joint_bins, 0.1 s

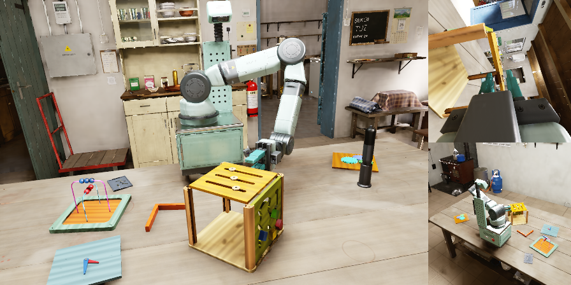R joints -79 70 -30 124 -71 60 91, 376 75 186, 72 -70 1, -1 0 100, 30. Camera 1130 -139 536, -94 14 -33, 16 98 -6

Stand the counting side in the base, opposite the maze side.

130 129 127 128 125 126 130 81
